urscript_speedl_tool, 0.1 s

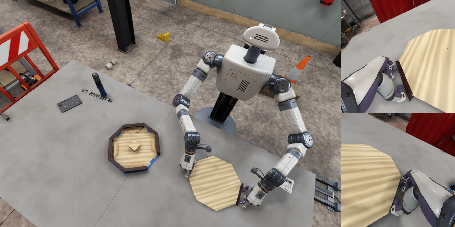R 177 1051 274, 26 96 -13, -46 0 -89, 28, tips 15 17 106, 16 77 107, 6 44 74, -10 40 66, -21 39 60. L 452 1051 135, -26 96 13, 46 0 89, 29, tips 15 -17 107, 16 -78 107, 6 -44 74, -10 -40 66, -21 -39 60. Base. Camera 1048, 4 84 54, 100 -5 0

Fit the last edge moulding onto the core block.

speedl(in_tool([0.000, 0.000, 0.000, 0.00, 0.00, 0.00]), a=5) # right
rq_move(174) # right
set_thumb([0.000, 0.000, 0.000]) # right
set_index([0.000, 0.000, 0.000]) # right
set_middle([0.000, 0.000, 0.000]) # right
set_ring([0.000, 0.000, 0.000]) # right
set_little([0.000, 0.000, 0.000]) # right
speedl(in_tool([0.000, 0.000, 0.000, 0.00, 0.00, 0.00]), a=5) # left
rq_move(177) # left
set_thumb([0.000, 0.000, 0.000]) # left
set_index([0.000, 0.000, 0.000]) # left
set_middle([0.000, 0.000, 0.000]) # left
set_ring([0.000, 0.000, 0.000]) # left
set_little([0.000, 0.000, 0.000]) # left
set_base([0.000, 0.000, 0.00])
